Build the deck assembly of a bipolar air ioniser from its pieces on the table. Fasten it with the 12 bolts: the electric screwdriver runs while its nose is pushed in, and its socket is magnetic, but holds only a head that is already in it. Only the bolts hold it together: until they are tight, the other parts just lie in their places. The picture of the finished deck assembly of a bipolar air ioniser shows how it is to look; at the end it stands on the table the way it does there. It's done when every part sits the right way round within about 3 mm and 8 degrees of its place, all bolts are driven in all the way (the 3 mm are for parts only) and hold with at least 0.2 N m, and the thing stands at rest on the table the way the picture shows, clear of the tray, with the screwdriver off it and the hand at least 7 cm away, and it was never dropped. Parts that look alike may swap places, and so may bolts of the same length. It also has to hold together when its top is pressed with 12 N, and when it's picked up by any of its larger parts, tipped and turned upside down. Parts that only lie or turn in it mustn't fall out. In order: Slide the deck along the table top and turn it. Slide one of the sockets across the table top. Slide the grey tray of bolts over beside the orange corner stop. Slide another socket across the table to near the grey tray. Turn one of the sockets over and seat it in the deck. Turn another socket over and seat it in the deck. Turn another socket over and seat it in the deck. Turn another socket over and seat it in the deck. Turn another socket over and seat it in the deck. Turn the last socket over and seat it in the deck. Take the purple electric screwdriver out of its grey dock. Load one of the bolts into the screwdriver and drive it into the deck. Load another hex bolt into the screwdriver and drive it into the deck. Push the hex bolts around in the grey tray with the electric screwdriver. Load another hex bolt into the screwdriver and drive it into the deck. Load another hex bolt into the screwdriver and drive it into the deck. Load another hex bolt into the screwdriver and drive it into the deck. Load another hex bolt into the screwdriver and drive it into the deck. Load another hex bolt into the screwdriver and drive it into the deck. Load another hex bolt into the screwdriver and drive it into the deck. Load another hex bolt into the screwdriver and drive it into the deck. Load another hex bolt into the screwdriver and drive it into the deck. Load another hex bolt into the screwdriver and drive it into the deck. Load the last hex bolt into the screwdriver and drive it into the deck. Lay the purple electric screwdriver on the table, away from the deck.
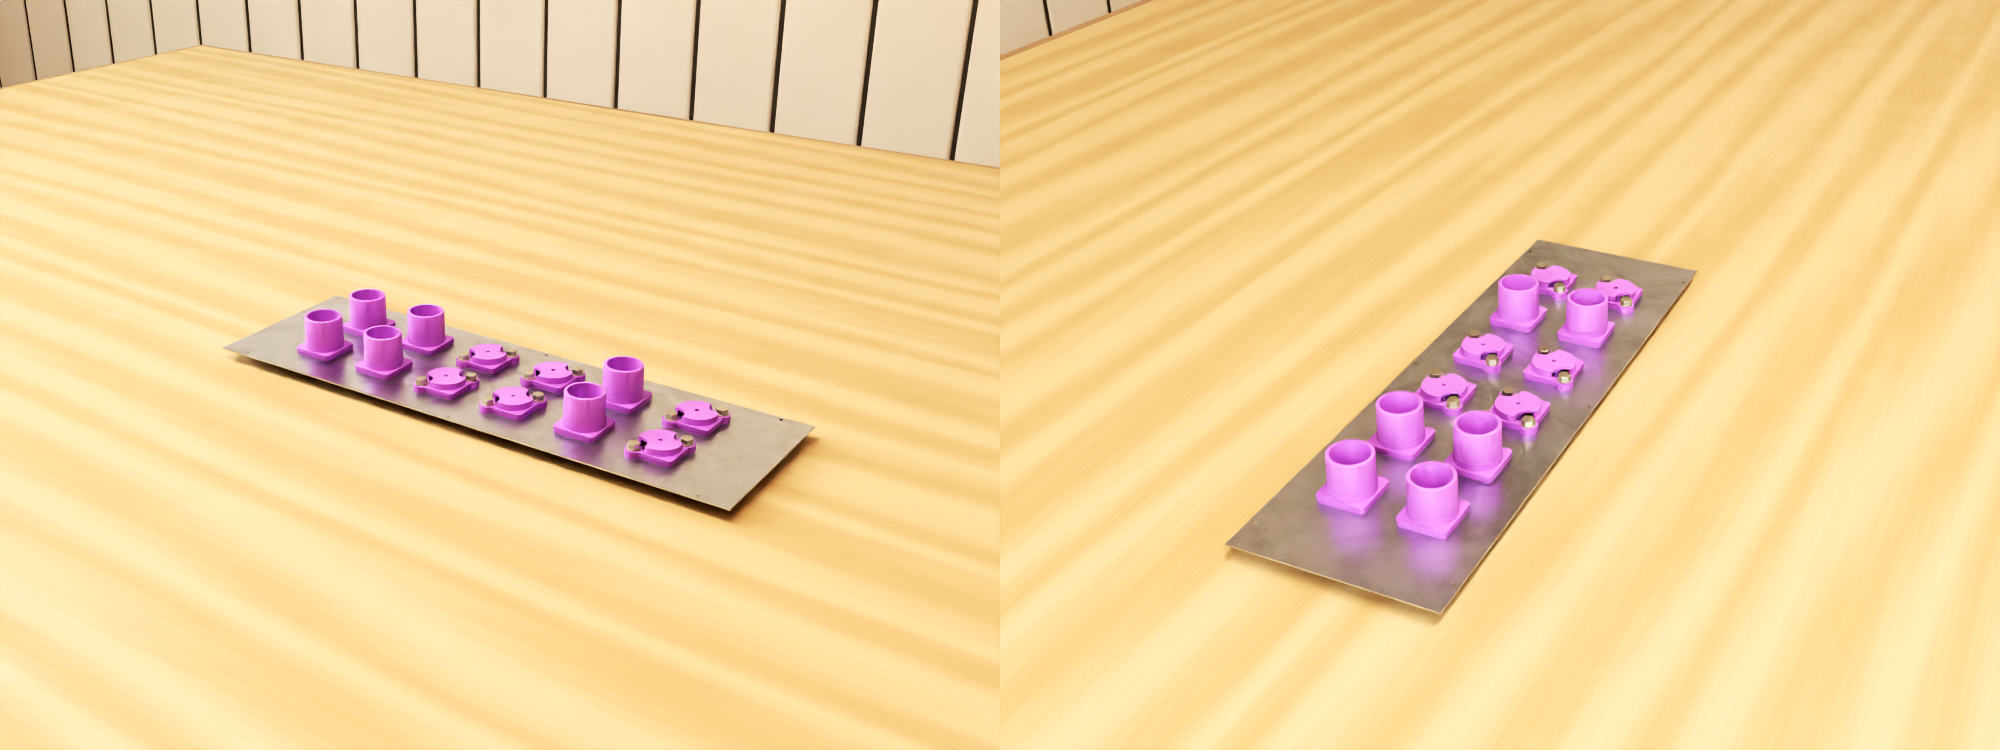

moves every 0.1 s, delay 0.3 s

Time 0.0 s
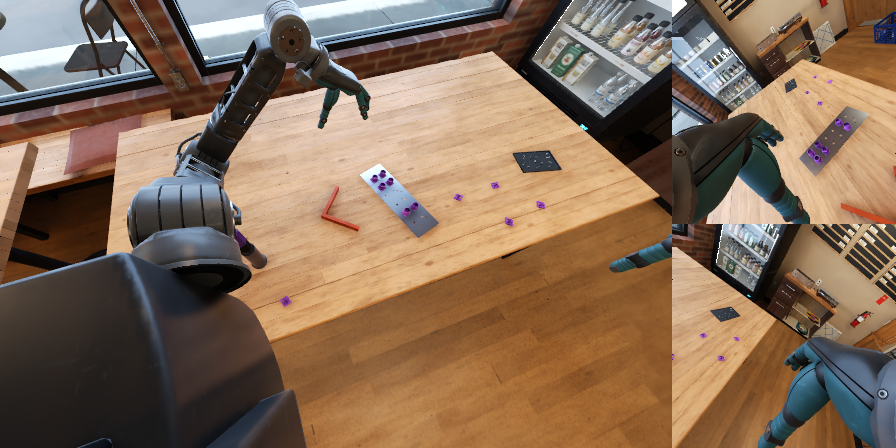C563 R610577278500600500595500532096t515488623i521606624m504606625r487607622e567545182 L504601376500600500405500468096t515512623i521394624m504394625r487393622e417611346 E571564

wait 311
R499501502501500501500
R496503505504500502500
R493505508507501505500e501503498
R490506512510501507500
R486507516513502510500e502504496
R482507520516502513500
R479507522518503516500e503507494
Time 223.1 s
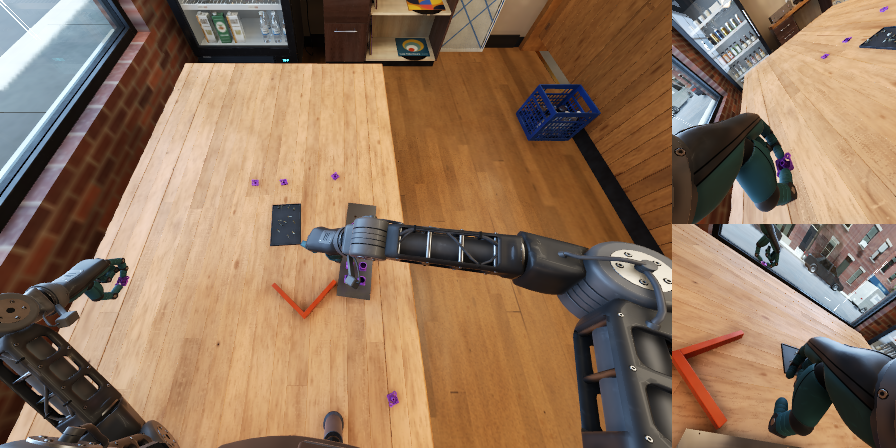C565 R492650299502600503408500539019t517523606i517571607m506543574r490540566e599582265 L361652281499600500503500400009t518470607i518438608m506455563r490457556e411642196 E507565

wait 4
Li500505499
R503499501500502500500 L504500504500501500500e497498497
R512497503500509500500 L518500515500505500500e491495493
R520495506500516501500 L532500525500508500500i501505498
R523494507500518501500 L540500531500510500500t500497497
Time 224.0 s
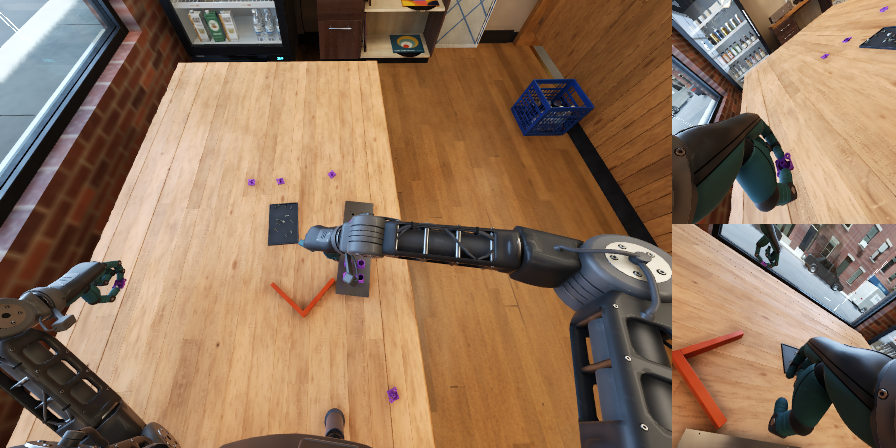C565 R486649301502600503407500538019t517523606i517571607m506543574r490540566e594580269 L355651281499600500505500400009t518470607i518438609m506455563r490457556e406640195 E507565

R524493508500518500500 L543499534500510500500
R524493509500518500500 L543498532500511499500
R523494508500518500500 L543496529500511499500t500498498
R523494507500518500500 L544495526501511500500i501506497
R523493507500518500500 L546495525501510500500
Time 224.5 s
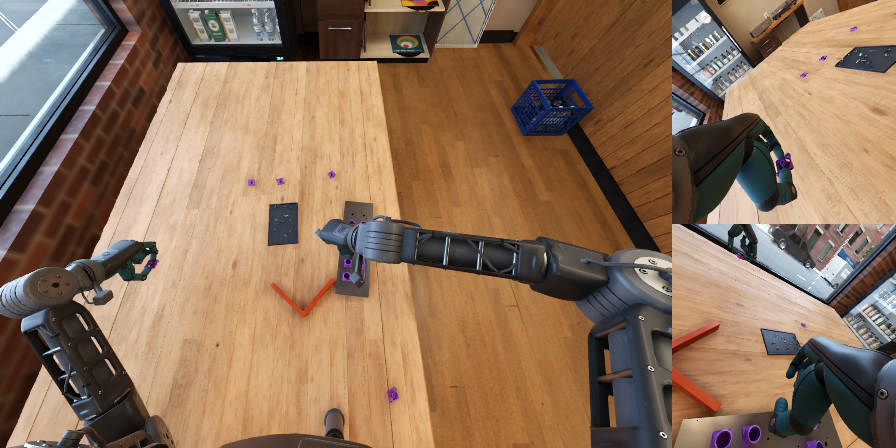C565 R498645305502600503424499565019t517523606i517571607m506543574r490540566e602582263 L376650297499600499487499401008t518470606i518437609m506455563r490457556e403641200 E507565

R523493508500518501500e510497492 L548495524500511499500
R523494508499519501500 L549495523500511499500
R522494508499518500500 L549495521500510500500
R522494507500518500500 L549494519500510500500
R522494507500518500500 L550493517500511499500e508501524
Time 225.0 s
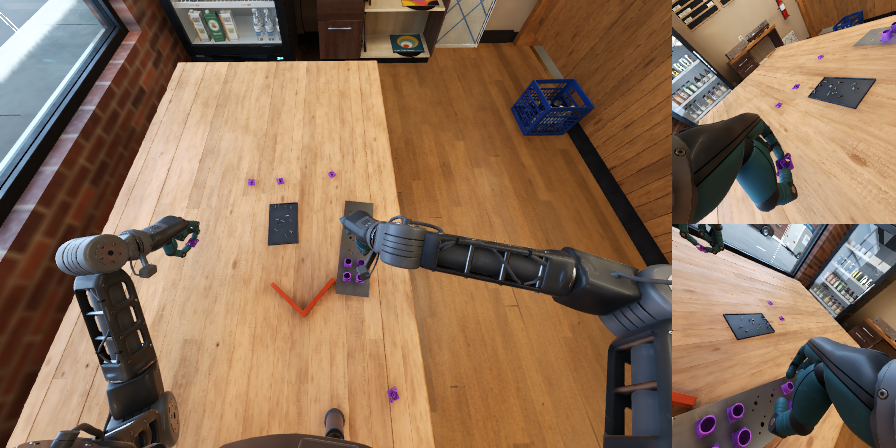C565 R511642309501600502451499587019t517523606i517571607m506543574r490540566e609581258 L401648310499600500467500406008t518470606i518437609m506455563r490457556e403642211 E507565

R522494507500518500500 L550493516500511499500
R522493507500518500500 L551493515501510499500
R523493506499518500500 L551492513501510500500
R522494506499518501500 L553492511500510500500e516500526
R521494507499518503500 L553492510500510499500
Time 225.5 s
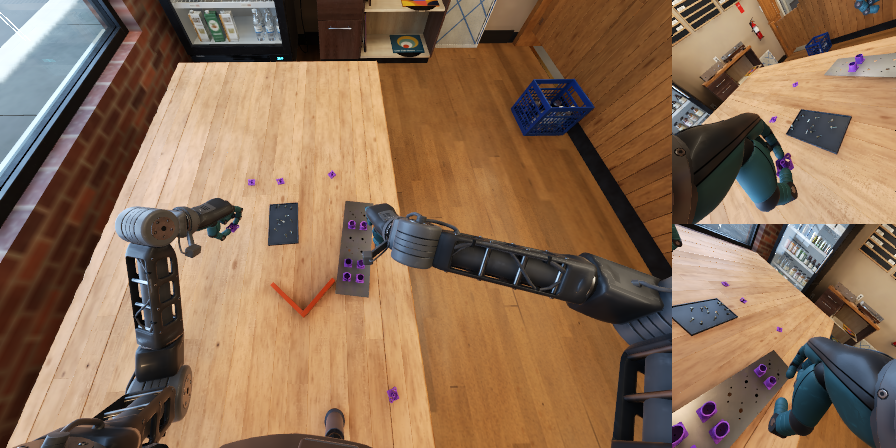C565 R523638313501600501483499599019t517523606i517571607m506543574r490540566e612581254 L429644320499600500449500414008t518470606i518437609m506455563r490457556e407643225 E507565

R519494508498517505500 L554491508500510499500
R517495507497516507500 L553490505500510499500
R513494506496515509500 L553489502500509499500e507494525
R511494505495513511500e507496493 L552490500500509498500
R508494505495512512500 L550489500500508495500e507494521
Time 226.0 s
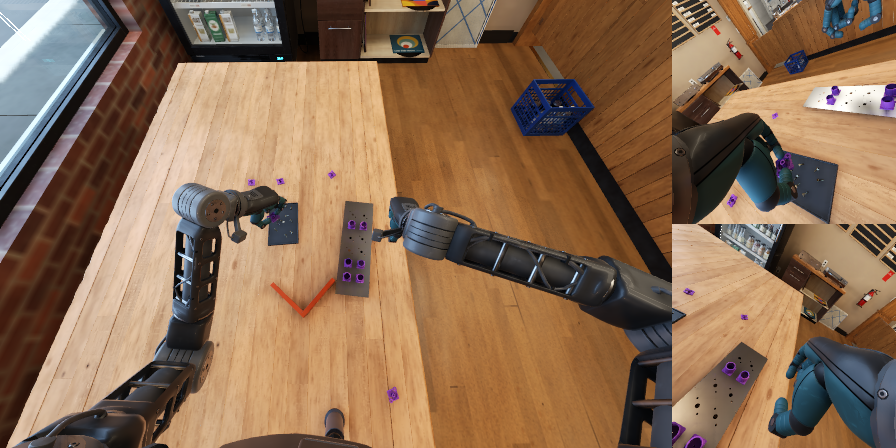C565 R534635316491600497519504598019t517523606i517571607m506543574r490540566e615581251 L461639325500600500433500426008t518470606i518437609m506455563r490457556e415642239 E507565

R507494505495511514500 L548489499499507490500i501506497e504493516
R505495505495509515500 L539491500499505485500e499495507
R503496504495508515500 L531494500499503481500
R501497503495507516500 L523495500498501480500e501504492
R500497503495507516500 L519497501498500480500e494503492
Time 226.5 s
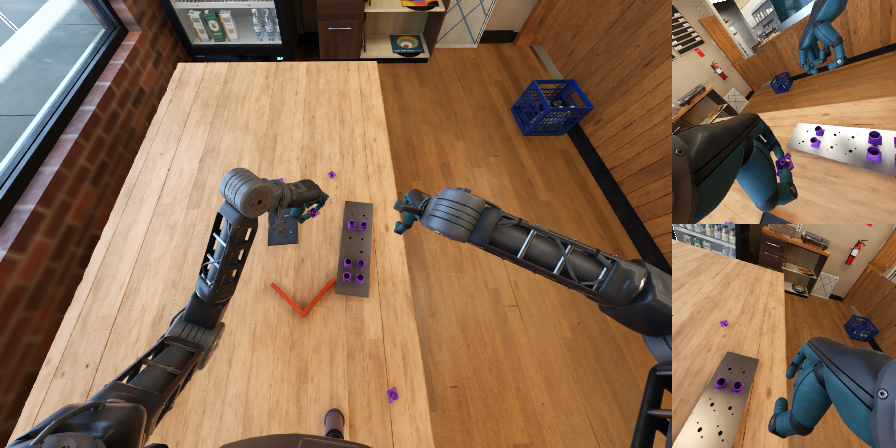C565 R537632319468595493534519592019t517523606i517571607m506543574r490540566e619580246 L484634324513599498425509435008t518470606i518438609m506455563r490457556e418638249 E507565

R499498504495507516500 L515497502498499481500
R497497504496506517500 L513498502498499481500t499499499e497505488
R499498502496506517500 L512498501498499481500e495504489
R499498502495505517500 L510498501498499481500e497504487
R498498503495505517500 L509497501498498481500e496503488
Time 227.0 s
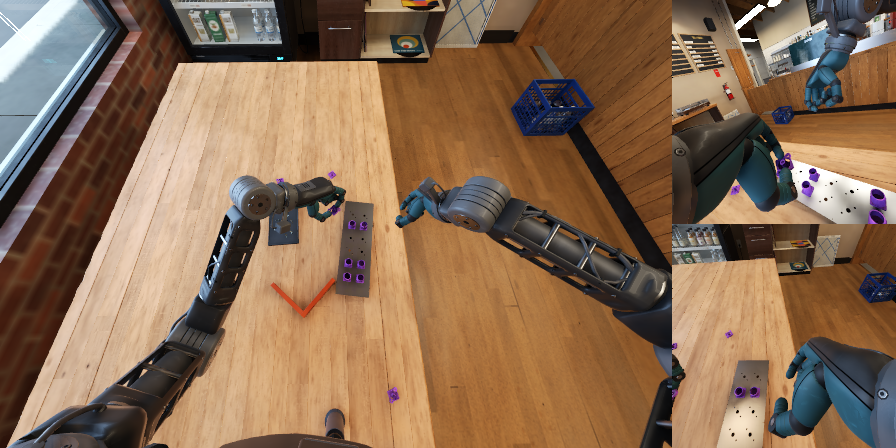C565 R535630320440580491537538585019t517523606i517571607m506543574r490540566e622582241 L496631325547588495432532434008t518470606i518438609m506455563r490457556e418640244 E507565

R498498503496506516500 L509498500498498481500
R498498502496506516500 L509499500497499481500e501504488
R498498503495506517500 L510499501497499481500e499502491
R498498503495506517500 L509499502498498482500e499502491
R497498503496505517500 L509499501498498481500e502503491
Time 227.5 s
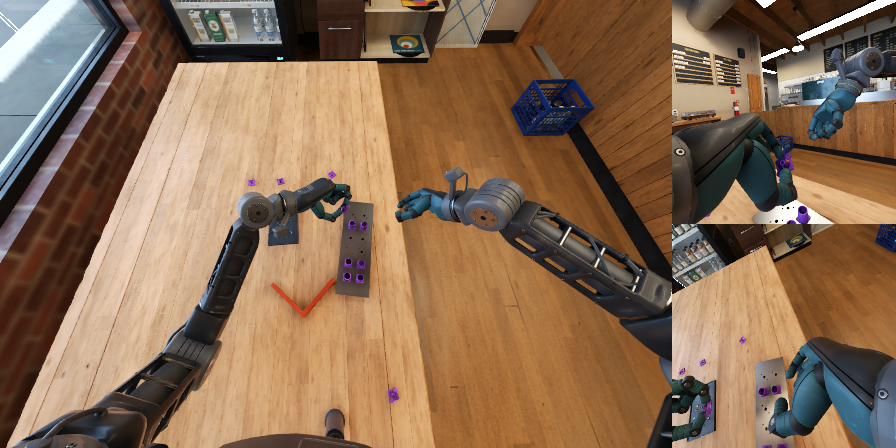C565 R533628322418557492531556577019t517523606i517571607m506543574r490540566e624585236 L503629325575566493449551431009t518470607i518438608m506455563r490457556e417642238 E507565

R497498502496505517500 L510499500498498481500e506504491
R495498502495506517500 L510499500497498481500e508503493
R493498502495506517500 L511499500497499481500e510503494
R489500502496506516500 L511499501498499482500e514503494
R482500502497505513500 L511499501498498482500e519503494
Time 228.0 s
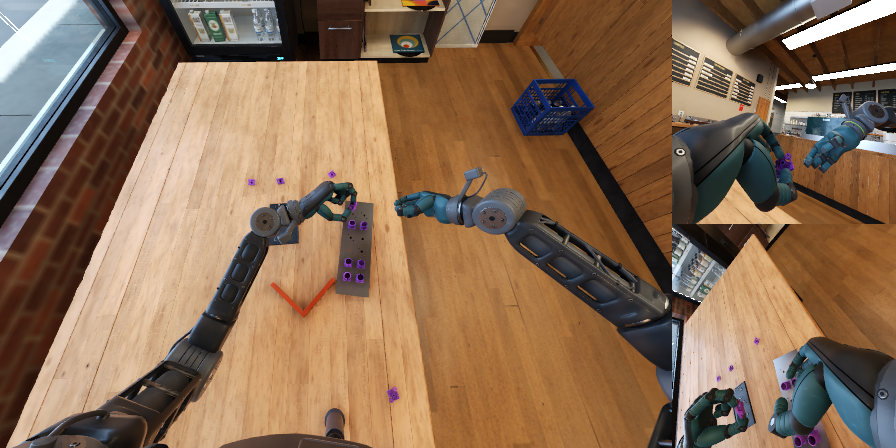C565 R531625324404527498518570569019t517523606i517571607m506543574r490540566e625588232 L509627326593536493471562427009t518470607i518438608m506455563r490457556e418644233 E507565

R477501502497503509500 L511499501497498481500e522503494
R476502502 L511499500497499481500e524503494
R479502501 L510499500498499484500i501506497
R489500500 L506499500499499491500e517500496
R497500499500500501500
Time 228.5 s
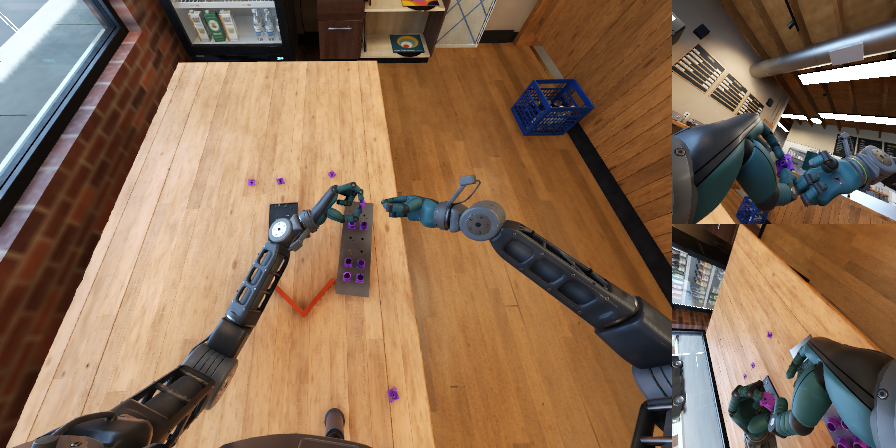C565 R521625325400507504508577563019t517523606i517571607m506543574r490540566e621594234 L515625326600502495495564423009t518470607i518438608m506455563r490457556e428645231 E507565

L500500500
L499500500500500500500
L500500500
hold
hold
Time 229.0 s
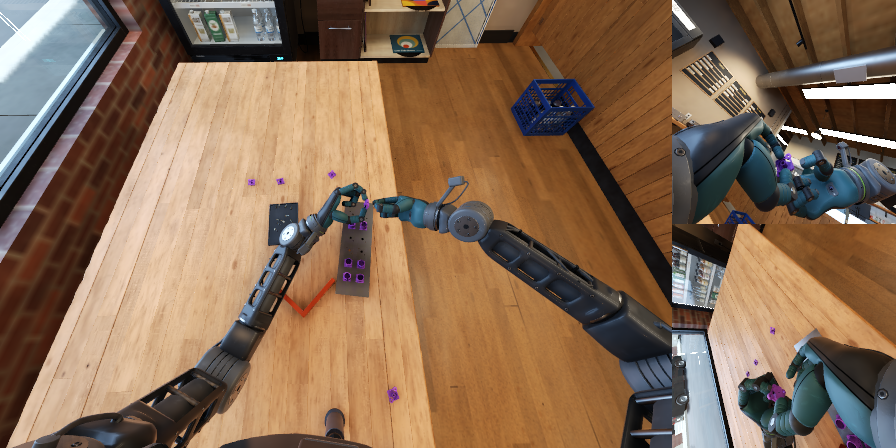C565 R518625325400506504507577563019t517523606i517571607m506543574r490540566e620595236 L517625326600493496501564423009t518470607i518438608m506455563r490457556e433645229 E507565

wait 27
Lt499498499
hold
hold
hold
R498501500500498504500
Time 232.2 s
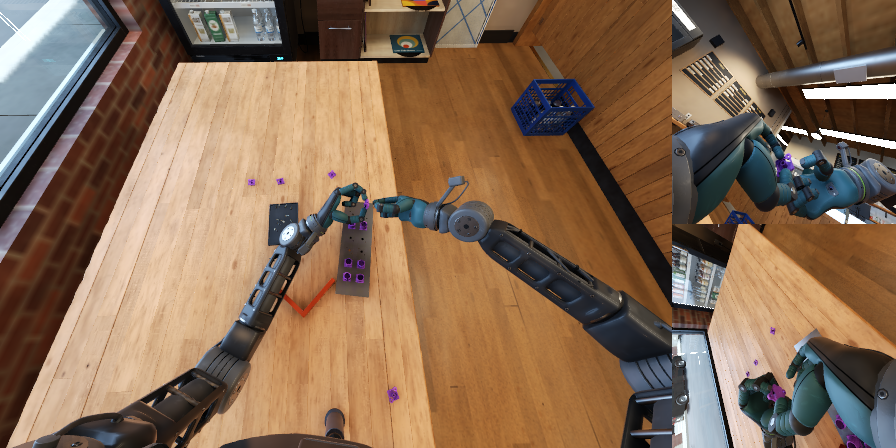C565 R518625325400506504507577563019t517523606i517571607m506543574r490540566e620595236 L517625326600493496501564423009t518470607i518438608m506455563r490457556e433645229 E507565

R495502500500496509500
R492502500500495512500 Li501505497
R491501500500495511500t500501500
R491500500500497507500t500502500i501498500m500500499r500500499
R491499499500499503500m501500497r500500497
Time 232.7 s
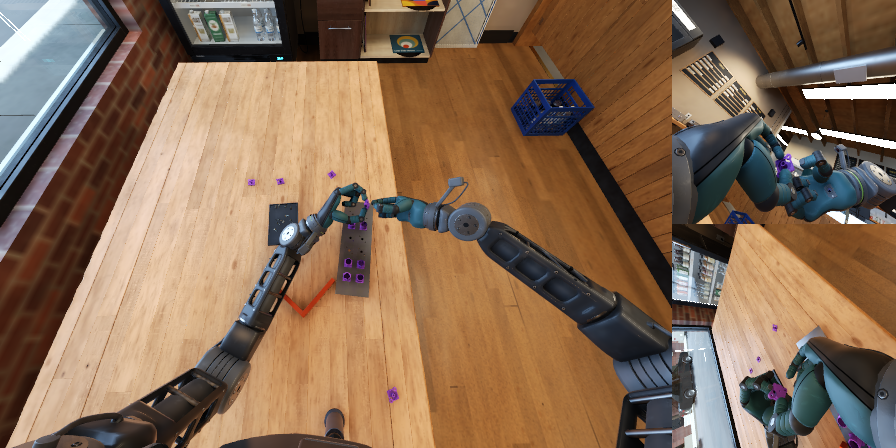C565 R516625325400495499496577564019t517523606i517571607m506543574r490540566e618600235 L517625326600493496501564423009t517470607i518439608m506455563r490457556e433645229 E507565

R494499499t500502499i500497499 Lt500498498
Rt500502499m500500497r500500497
Rt500502500m500500497r500500497
Ri500499500m500500497
Rt500501500i500499500r500501498
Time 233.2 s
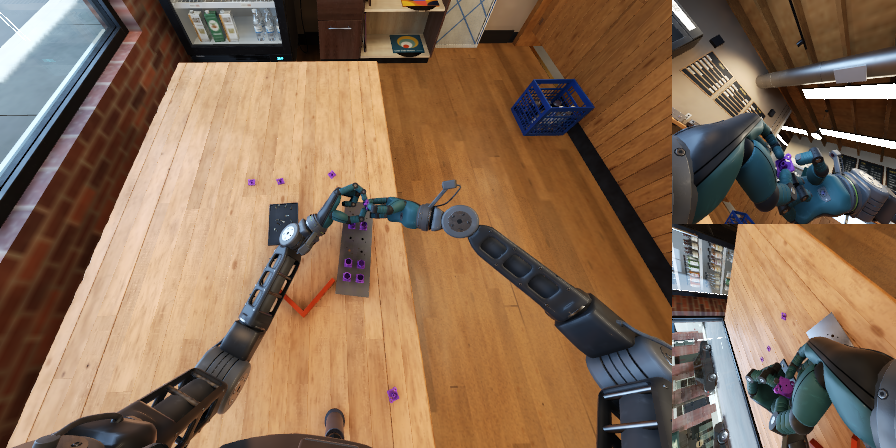C565 R513625324401489496489577563015t517526606i517568607m507543571r490540563e616603236 L517625326600493496501564423009t518470607i518439608m506455563r490457556e433645229 E507565

Rt500501500i500498500
Rt500502500
Ri500498500
Rt500502500
Ri500498500
hold
Rt500501500i500498500
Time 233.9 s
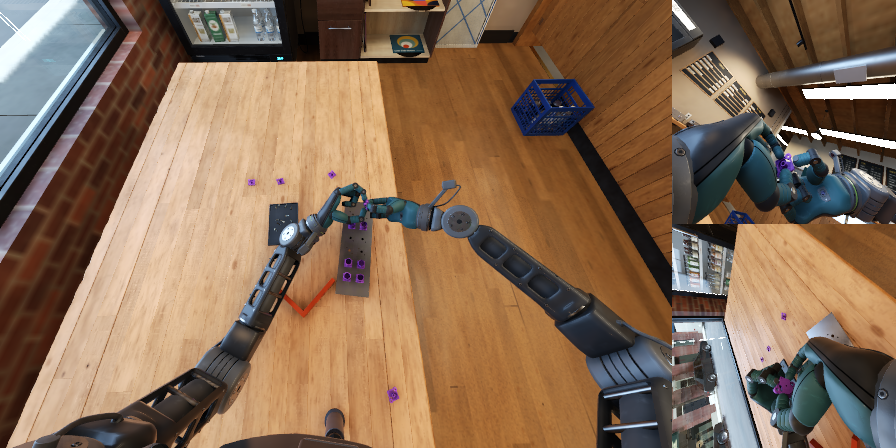C565 R513625324401489496489577563009t517530606i518565607m506543568r490541560e616603236 L517625326600493496501564423009t518470607i518439608m506455563r490457556e433645229 E507565

Rt500502500
hold
Ri500497499
Rt501502499
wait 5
Lt499499499i500502499
Lt499500500i500501500
Lt500502500i500498500
Lt500505500i500496500
Lt499507500i499492500m500501503r500501502
Lt499504500m500500506r500502506
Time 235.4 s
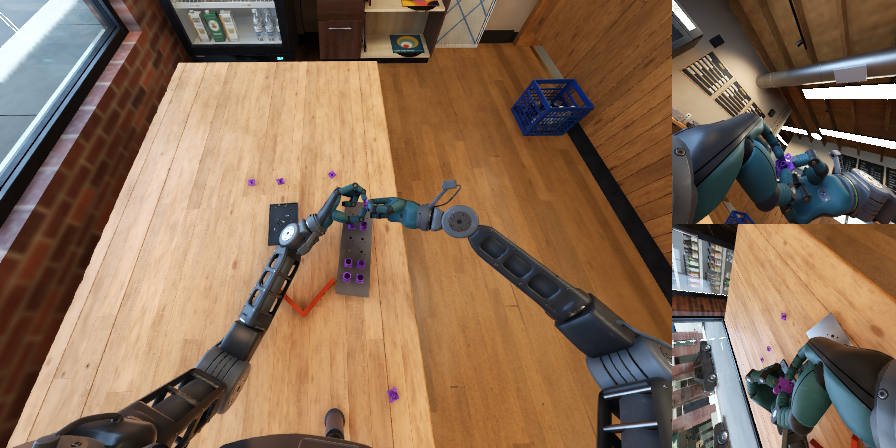C565 R513625324401489496489577563008t518531606i518564607m506543568r490541560e616603236 L517625326600493496501564423009t518471607i518438608m506455563r490457556e433645229 E507565

Lt499501499m500500506r500503507
Lt500499499m500500506r500502506
Lm500501505r500500504
Lm500501504r500500503
R507500501500499499500 L494500500
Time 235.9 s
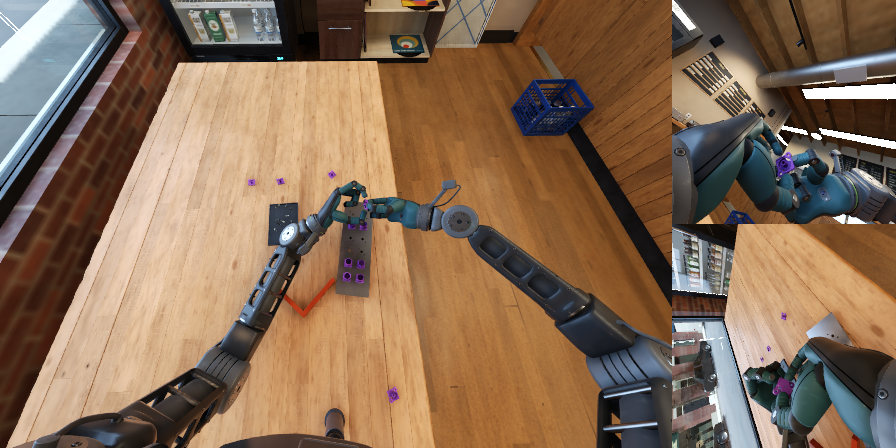C565 R513625324401489496489577563008t518530606i518564607m506543568r490541560e616603236 L517625326600493496501563423019t517477607i517430608m506456569r490460562e433645229 E507565

R519501501501499497500 L484501500m500500501r500500501
R523502501503498493500t499502500 L479501500501500504500
R517502499504497488500 L481501500501501509500e467498506
R510501499505496484500t500502499 L485501501501501512500
R505500500506496483500 L489501501502501513500e463493512
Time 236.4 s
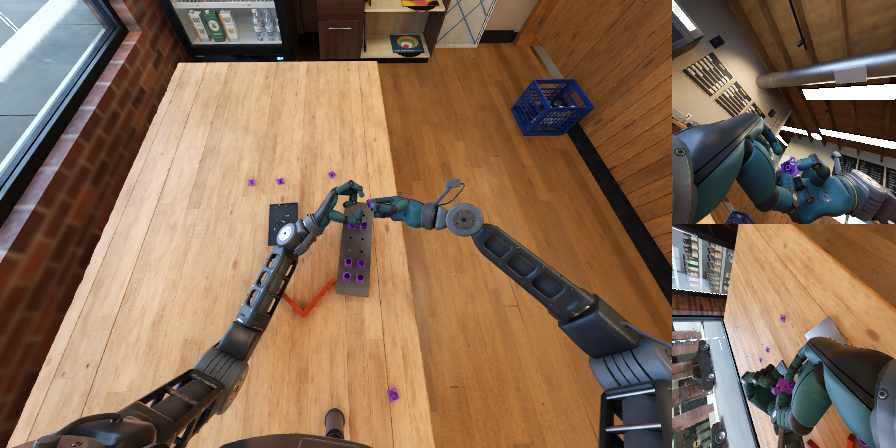C565 R518625325400492495491576564008t518530606i518564607m506543568r490541560e618602234 L512625326600494496500564423018t517476606i517430608m506457574r490460566e429646229 E507565

R505500499506496483500t501503499 L492501500502501513500
R505501498505495483500 L494502500502501514500
R504501498505495483500e502484508 L494501499502501514500
R504501498505496483500 L495500499502501514500
R504501498505496483500 L495500499502502513500
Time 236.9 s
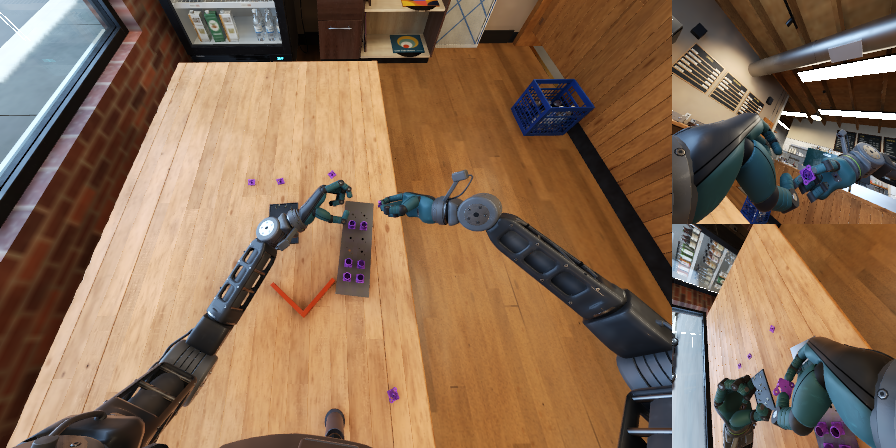C565 R523627324403522488508570571008t517530606i518564607m506543568r490541560e620593237 L506627326598517494484564425018t517476606i517430608m506457574r490460566e410641235 E507565

R504501498506496483500 L495500499501502513500
R503501498506495483500 L495500500501501514500
R503501498505495483500 L495500500502501514500
R503502498505496483500 L495500499502501514500
R503501497506496483500 L495500499502501513500
